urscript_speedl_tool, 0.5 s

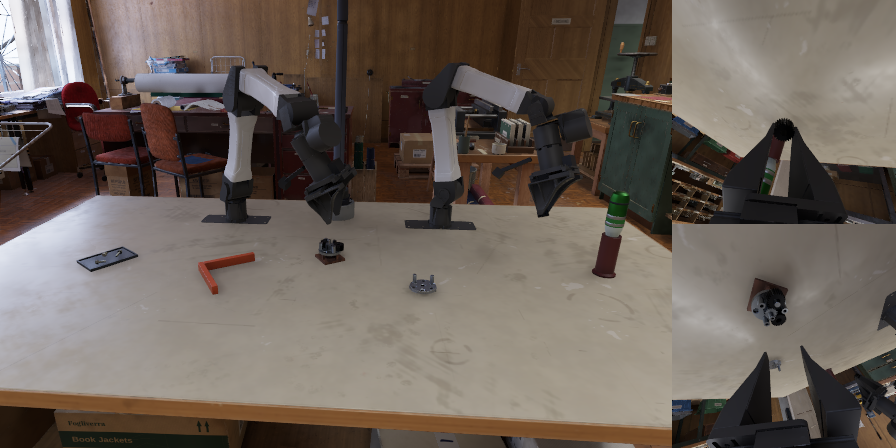R -11 363 1042, 50 86 -7, 43 -18 88, 42. L 503 366 1090, 14 89 -44, 73 20 65, 24. Camera 476, 0 35 94, 100 0 0

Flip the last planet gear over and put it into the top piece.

speedl(in_tool([0.005, -0.006, -0.047, -0.14, -0.57, 0.39]), a=5) # right
rq_move(113) # right
speedl(in_tool([0.057, -0.130, -0.033, 0.33, -0.27, 0.56]), a=5) # left
rq_move(187) # left
